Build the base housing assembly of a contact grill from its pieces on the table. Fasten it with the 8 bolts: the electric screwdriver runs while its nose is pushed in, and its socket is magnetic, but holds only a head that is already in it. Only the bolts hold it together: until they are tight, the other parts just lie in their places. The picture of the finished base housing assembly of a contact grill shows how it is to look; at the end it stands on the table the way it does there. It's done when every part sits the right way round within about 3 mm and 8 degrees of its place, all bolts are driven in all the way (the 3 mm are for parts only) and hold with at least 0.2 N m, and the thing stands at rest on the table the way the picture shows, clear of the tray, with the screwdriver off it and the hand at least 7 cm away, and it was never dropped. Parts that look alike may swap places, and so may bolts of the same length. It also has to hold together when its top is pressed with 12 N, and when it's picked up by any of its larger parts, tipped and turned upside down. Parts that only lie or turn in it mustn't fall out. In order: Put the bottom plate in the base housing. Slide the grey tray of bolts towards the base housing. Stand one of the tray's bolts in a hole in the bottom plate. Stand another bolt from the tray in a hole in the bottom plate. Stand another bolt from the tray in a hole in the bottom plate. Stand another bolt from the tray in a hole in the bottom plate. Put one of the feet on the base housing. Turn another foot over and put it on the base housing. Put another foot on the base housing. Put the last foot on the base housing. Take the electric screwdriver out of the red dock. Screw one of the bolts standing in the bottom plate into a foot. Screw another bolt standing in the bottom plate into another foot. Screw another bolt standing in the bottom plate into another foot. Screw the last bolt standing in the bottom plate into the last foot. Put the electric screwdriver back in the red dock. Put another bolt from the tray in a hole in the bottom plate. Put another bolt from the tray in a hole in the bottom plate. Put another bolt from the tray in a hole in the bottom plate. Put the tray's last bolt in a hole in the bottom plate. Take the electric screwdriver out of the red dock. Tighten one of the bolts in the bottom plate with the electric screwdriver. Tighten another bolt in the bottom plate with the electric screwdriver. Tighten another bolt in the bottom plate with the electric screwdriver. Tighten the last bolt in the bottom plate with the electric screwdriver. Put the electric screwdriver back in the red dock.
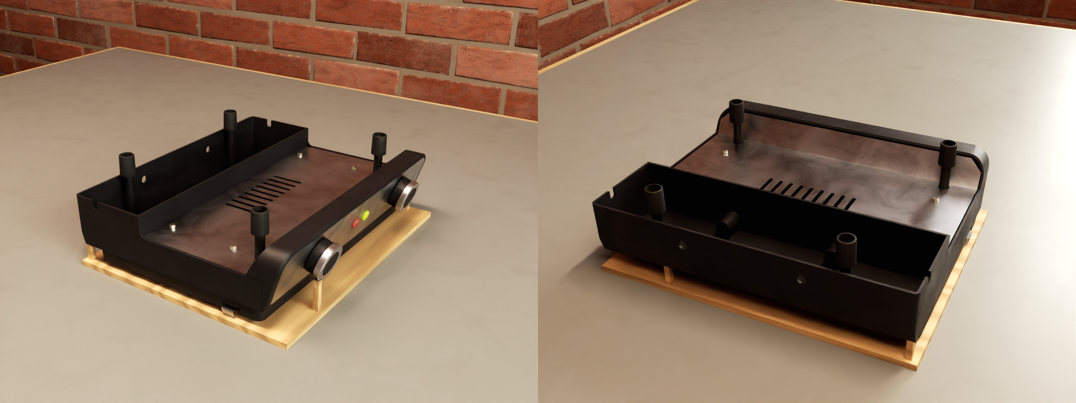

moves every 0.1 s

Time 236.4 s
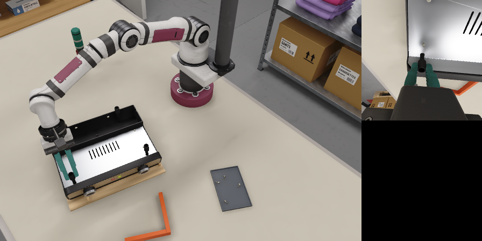C549 R416721382516594469588501548016

hold
hold
hold
hold
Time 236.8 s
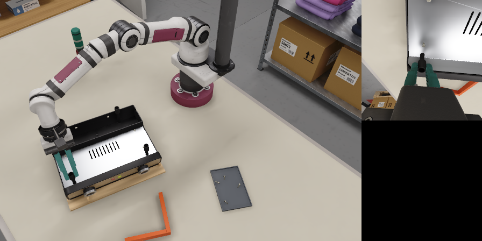C549 R416721382516594469588501548016

hold
hold
hold
hold
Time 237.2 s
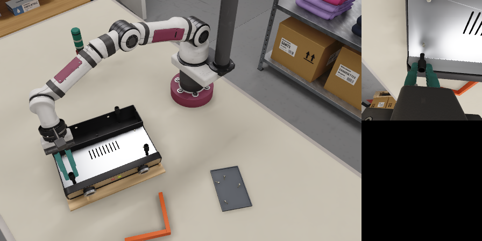C549 R416721382516594469588501548016

hold
hold
hold
hold
